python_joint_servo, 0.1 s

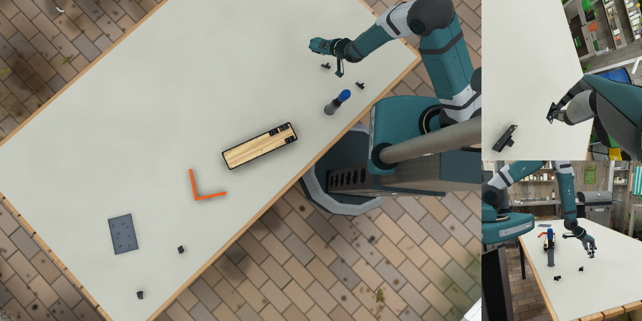R joints -48 49 123 -35 -31, 396 371 84, 35 -8 -93, 29 96 3, 0, tips 15 38 124, 16 57 126, 6 44 66. Torso joints 710. Base. Camera -237 626 1386, 11 1 -99, 10 -99 1
arm.servo_j([-0.843, 0.856, 2.145, -0.612, -0.548])
arm.gripper.move(0.000)
arm.move_thumb(0.015, 0.038, 0.124)
arm.move_index(0.016, 0.057, 0.126)
arm.move_middle(0.006, 0.044, 0.066)
torso.move(0.710)
base.move(0.000, 0.000, 0.000)

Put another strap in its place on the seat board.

arm.servo_j([-0.929, 0.859, 2.074, -0.555, -0.534])
arm.move_thumb(0.016, 0.044, 0.123)
arm.move_index(0.016, 0.052, 0.124)
